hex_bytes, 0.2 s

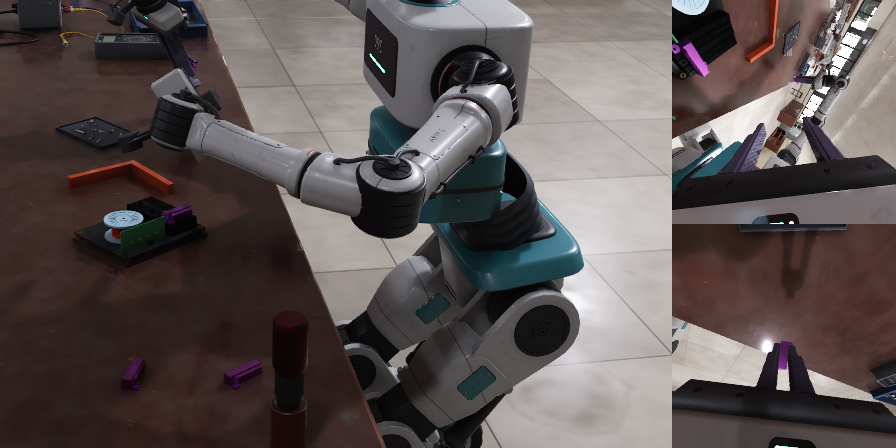R -283 666 2157, 30 89 34, -62 -9 78, 15. L -179 556 1612, 4 25 97, -56 -80 23, 68. Base. Camera 758, 2 42 91, 100 -4 0

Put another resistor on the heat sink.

8945F572CA3F853AF7F2580080080080080080077A800800800
